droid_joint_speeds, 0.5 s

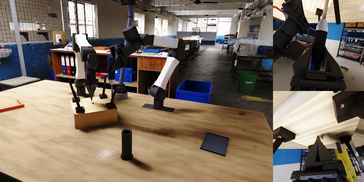R joints 49 12 97 43 98 15, 330 -5 861, 40 25 -88, -53 85 0, 0. L joints 35 -31 115 33 91 -1, 323 122 1032, 75 -50 -44, 56 83 2, 33. Camera 1135 604 1220, -88 -37 -30, -39 92 2

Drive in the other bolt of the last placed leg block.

[0.00, 0.00, 0.00, 0.00, 0.00, 0.00, 1.00, 0.01, 0.00, 0.00, 0.00, 0.01, -0.01, 0.69]
